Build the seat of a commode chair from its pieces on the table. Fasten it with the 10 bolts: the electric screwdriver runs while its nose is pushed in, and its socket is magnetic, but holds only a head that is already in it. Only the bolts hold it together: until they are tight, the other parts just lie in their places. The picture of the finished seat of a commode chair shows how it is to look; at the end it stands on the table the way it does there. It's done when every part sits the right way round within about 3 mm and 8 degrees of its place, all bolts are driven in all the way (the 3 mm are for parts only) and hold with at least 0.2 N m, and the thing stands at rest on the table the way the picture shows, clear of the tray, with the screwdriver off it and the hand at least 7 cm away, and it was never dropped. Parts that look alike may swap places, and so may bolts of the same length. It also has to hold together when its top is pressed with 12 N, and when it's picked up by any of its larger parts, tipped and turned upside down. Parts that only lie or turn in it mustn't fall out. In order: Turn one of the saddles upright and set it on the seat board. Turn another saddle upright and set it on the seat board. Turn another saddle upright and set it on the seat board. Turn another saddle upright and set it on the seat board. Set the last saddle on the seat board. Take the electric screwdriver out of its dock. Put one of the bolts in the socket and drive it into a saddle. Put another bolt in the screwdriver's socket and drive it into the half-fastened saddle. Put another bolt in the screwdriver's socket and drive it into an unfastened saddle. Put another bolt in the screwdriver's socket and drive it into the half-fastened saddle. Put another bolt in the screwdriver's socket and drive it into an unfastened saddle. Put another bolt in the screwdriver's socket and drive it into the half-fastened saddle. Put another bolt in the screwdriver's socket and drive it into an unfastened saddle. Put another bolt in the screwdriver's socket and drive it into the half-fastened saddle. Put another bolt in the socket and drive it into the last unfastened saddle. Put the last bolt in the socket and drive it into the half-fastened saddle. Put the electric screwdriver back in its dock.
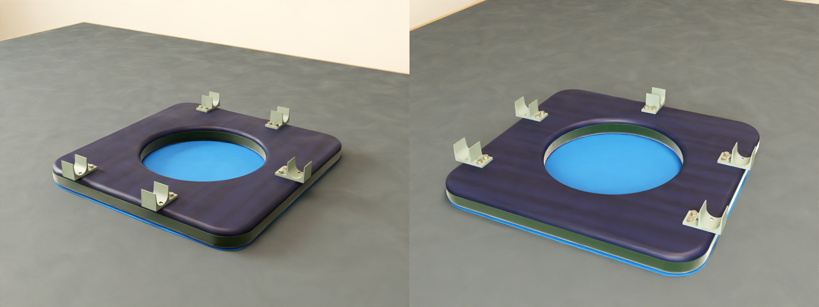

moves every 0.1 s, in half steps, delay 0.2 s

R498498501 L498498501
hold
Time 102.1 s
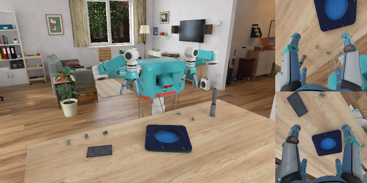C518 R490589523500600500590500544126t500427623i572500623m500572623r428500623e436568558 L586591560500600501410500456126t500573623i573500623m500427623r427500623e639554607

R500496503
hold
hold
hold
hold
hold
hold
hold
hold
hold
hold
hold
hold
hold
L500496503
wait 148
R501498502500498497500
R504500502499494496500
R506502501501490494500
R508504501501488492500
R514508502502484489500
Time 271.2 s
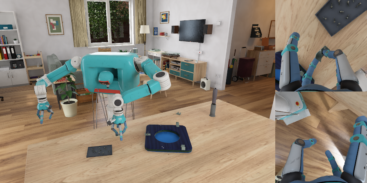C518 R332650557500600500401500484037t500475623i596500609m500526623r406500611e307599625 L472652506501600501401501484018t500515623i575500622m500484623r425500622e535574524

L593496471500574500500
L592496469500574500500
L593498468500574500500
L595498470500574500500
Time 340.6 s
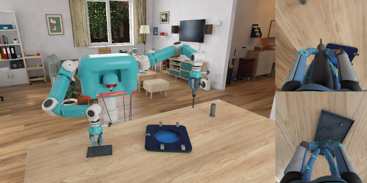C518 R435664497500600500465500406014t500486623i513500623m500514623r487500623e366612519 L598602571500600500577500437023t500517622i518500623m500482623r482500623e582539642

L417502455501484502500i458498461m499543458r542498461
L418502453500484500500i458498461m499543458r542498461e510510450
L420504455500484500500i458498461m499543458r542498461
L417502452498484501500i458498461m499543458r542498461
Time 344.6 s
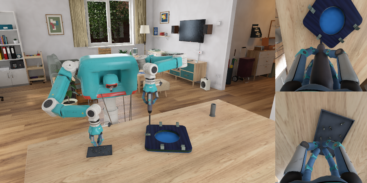C518 R435664496500600500465500406014t500486623i513500623m500514624r487500623e366613519 L517610524499600500599501487022t500517622i518500623m500482623r482500623e571553573

Li458498461m499543457r542498460
Li458498461m499543457r542498461
Li458498461m499543457r542498461
Li458498461m499543457r542498460
Li458498461m499543457r543498460
R498500501500498500500 Li458498461m499543457r543498460
R498510501498492501500 Li458498461m499543457r542498460
R498520501498488501500 Li458498461m499543457r542498460
R501522502500488500500 Li458498461m499543457r542498461
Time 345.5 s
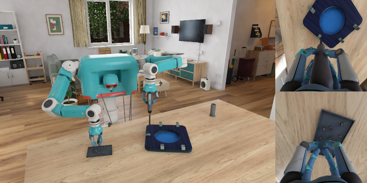C518 R435665496500600500466500406014t500486623i513500623m500514624r487500623e366613519 L517610524499600500599501487022t500517622i518500623m500482623r482500623e571553573

R501522502500490500500 Li458498461m499543457r543498461
R500516503 Li458498461m499543457r543498460
R500510503 Li458498461m499543457r543498460
Li458498461m499543457r543498460
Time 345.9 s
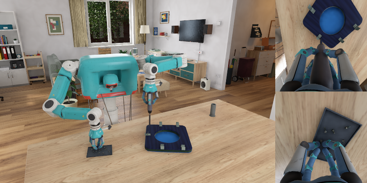C518 R435670496499600500474499403014t500486623i513500623m500514624r487500623e367614520 L517610524499600500599501487022t500517622i518500623m500482623r482500623e571553573

Li458498461m499543457r543498460
R498498501 Li458498461m499543457r543498460
Li458498461m499543457r543498460
Li458498461m499543457r543498460
Li458498461m499543457r543498460
Rt500504500i495500500m500495500r504500500 Li458498461m499543457r543498460
Li458498461m499543457r543498460
Rt500504500i495500500m500495500r505500500 Li458498461m499543457r543498460
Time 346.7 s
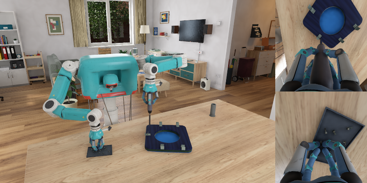C518 R435672496499600500474499403014t500486623i513500623m500514623r487500623e367615520 L517610524499600500599501487022t500517622i518500623m500482623r482500623e571553573

Rt500505500i495500500m500494500r505500500 Li458498461m499543457r543498460
Ri495500500m500495500r505500500 Li458498461m499543457r543498460
Rt500505500i495500500m500494500r505500500 Li458498461m499543457r543498460
R500498503i496500499m500496499 Li458498461m499543457r543498460
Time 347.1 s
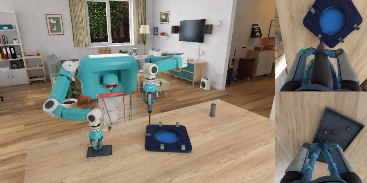C518 R435671496499600499474499403003t500492623i508500624m500508624r491500624e367615520 L517610524499600500599501487022t500517622i518500623m500482623r482500623e571553573

Rt500508496i489500494m500488494r511500494 L498494501i458498461m499543457r543498460
Rt500515491i477500485m500477485r523500485 Li458498461m499543457r543498460
Rt500522484i468500475m500467474r532500474 Li458498461m499543457r543498460
Rt500522484i468500474m500467472r533500473 Li458498461m499543457r543498460
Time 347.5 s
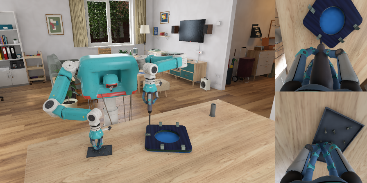C518 R435671496499600499474499403000t500494623i506500624m500507624r493500624e367614520 L517610524499600500599501487022t500517622i518500623m500482623r482500623e571553573

Li458498461m499543456r543498460
Li458498461m499543456r543498460
R500490503 Li458498461m499543457r543498460
R500480503 Li458498461m499543457r543498460
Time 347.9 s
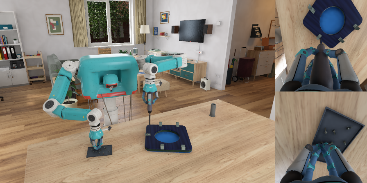C518 R435671496499600499474499403000t500496623i504500623m500506624r494500624e367615520 L517610524499600500599501487022t500517622i518500623m500482623r482500623e571553573

R500470500 Li458498461m499543457r543498460
R500466500i470500474 Li458498461m499543457r543498460
R500466503 Li458498461m499543456r543498460
R500470503 Li458498461m499543456r543498460
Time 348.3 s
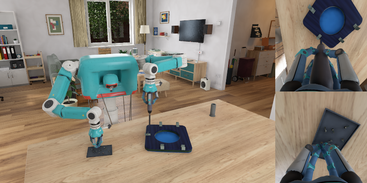C518 R435667496499600500474499403000t500496623i504500623m500506624r494500624e366614519 L517610524499600500599501487022t500517622i518500623m500482623r482500623e571553573

R498480501 Li458498461m499543456r543498460
R500490500 Li458498461m499543456r543498460
Li458498461m499543456r543498460
Li458498461m499543456r543498460
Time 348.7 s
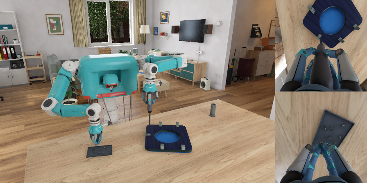C518 R435663496499600500474499403000t500496623i504500623m500506624r494500624e366612518 L517610524499600500599501487022t500517622i518500623m500482623r482500623e571553573

Li458498461m499543456r543498460
Li458498461m499543456r543498460
Li458498461m499543456r543498460
Li458498461m499543456r543498460
Li458498461m499543456r543498460
Li458498461m499543456r543498460
Li458498461m499543456r543498460
Li458498461m499543456r543498460
Li458498461m499543456r543498460
Lt500469475i458498461m499543456r543498460
R504496502500500497500 Li458498461m499543456r543498460
R524498502505500486500 Li458498461m499543456r543498460
R548498504508500474500 Li458498461m499543456r543498460
R568498504511498464500 Li458498461m499543456r543498460
